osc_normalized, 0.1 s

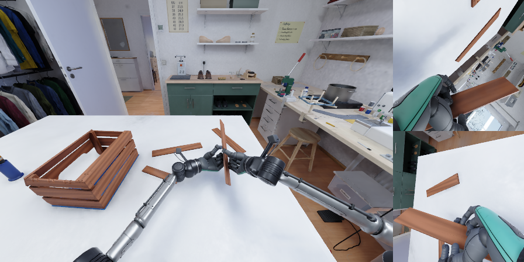R 596 -122 886, 66 74 -13, 39 -49 -78, 28, tips 17 18 107, 16 76 108, 6 45 63, -10 43 56, -22 41 51. L 612 -126 896, 23 -77 59, -37 49 79, 32, tips 16 -15 108, 16 -79 109, 6 -44 74, -10 -40 66, -22 -39 59. Base. Head 0 23. Camera 170 0 1274, 84 0 -54, 0 -100 0

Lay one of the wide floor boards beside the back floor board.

[0.000, 0.000, 0.000, 0.000, 0.000, 0.000, 0.74, 0.000, 0.000, 0.000, 0.000, 0.000, 0.000, 0.000, 0.000, 0.000, 0.000, 0.000, 0.000, 0.000, 0.000, 0.000, -0.002, -0.005, 0.002, 0.000, 0.000, 0.000, 0.34, 0.000, 0.000, 0.000, 0.000, 0.000, 0.000, 0.000, 0.000, 0.000, 0.000, 0.000, 0.000, 0.000, 0.000, 0.000, 0.000, 0.000, 0.000, 0.000, 0.000]
